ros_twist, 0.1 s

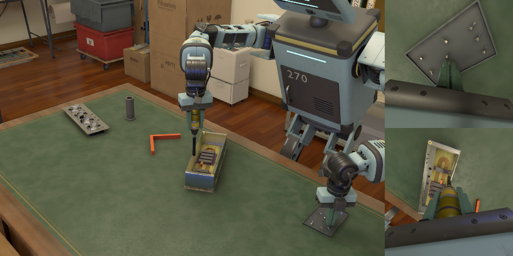R 619 -133 215, 0 0 -100, 89 -46 0, 33. L 491 363 15, 0 0 -100, -75 66 0, 2. Base. Camera 1550 775 918, -62 -62 -48, -71 70 2

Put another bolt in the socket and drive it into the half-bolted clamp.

right_twist: {linear: {x: -0.052, y: 0.076, z: 0.027}, angular: {x: 0.00, y: 0.00, z: 0.00}}
right_gripper: {position: 0.000}
left_twist: {linear: {x: 0.005, y: -0.034, z: 0.081}, angular: {x: -0.18, y: -0.06, z: 0.10}}
left_gripper: {position: 0.000}
cmd_vel: {linear: {x: 0.000, y: 0.000}, angular: {z: 0.00}}
